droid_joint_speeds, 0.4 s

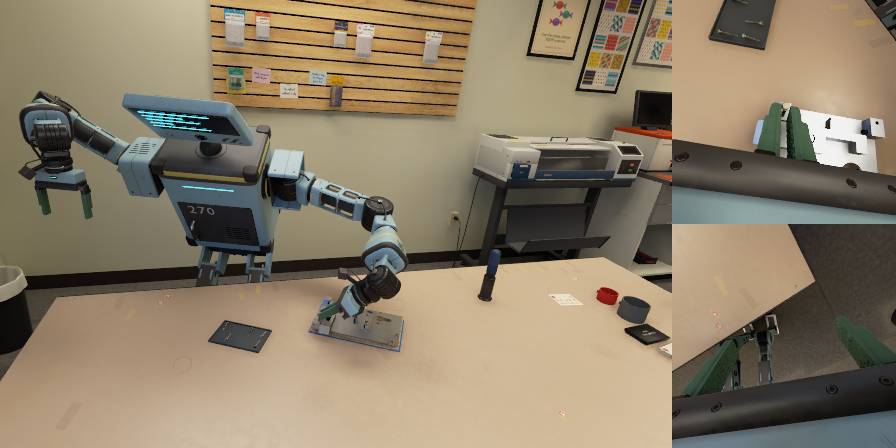R joints 10 128 36 117 126 -82 43, 415 -311 291, 0 0 -100, 0 -100 0, 110. L joints 92 75 -76 78 -45 85 71, 451 429 64, -10 -75 -65, -98 18 -5, 8. Torso joints 356. Base. Camera 1389 478 731, -92 -3 -38, -7 100 7

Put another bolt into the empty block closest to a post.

[0.00, 0.00, 0.00, 0.00, 0.00, 0.00, 0.00, 0.00, -0.04, -0.02, -0.01, -0.02, 0.00, -0.03, -0.04, 0.94, 0.000, 0.000, 0.000, 0.000]
